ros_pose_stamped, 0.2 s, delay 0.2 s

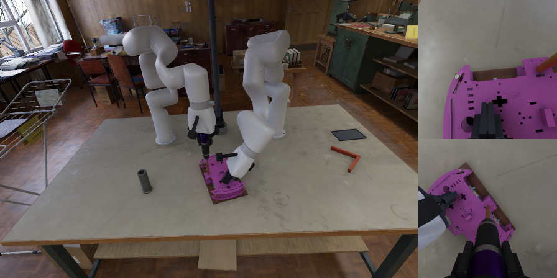R 442 -56 238, 1 1 -100, -35 -94 -2, 31. L 503 25 77, 10 -58 -81, -98 -18 1, 0. Camera 1165 10 724, -83 -6 -55, -2 100 -8
right_pose: {position: {x: 0.4421, y: -0.0562, z: 0.2379}, orientation: {x: -0.984, y: 0.175, z: -0.003, w: 0.008}}
right_gripper: {position: 0.0311}
left_pose: {position: {x: 0.5025, y: 0.0248, z: 0.0771}, orientation: {x: 0.731, y: -0.608, z: 0.236, w: 0.201}}
left_gripper: {position: 0.0000}

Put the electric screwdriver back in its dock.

right_pose: {position: {x: 0.4448, y: -0.0787, z: 0.2889}, orientation: {x: -0.984, y: 0.176, z: -0.002, w: 0.007}}
right_gripper: {position: 0.0000}
left_pose: {position: {x: 0.5015, y: 0.0248, z: 0.0791}, orientation: {x: 0.731, y: -0.608, z: 0.235, w: 0.200}}
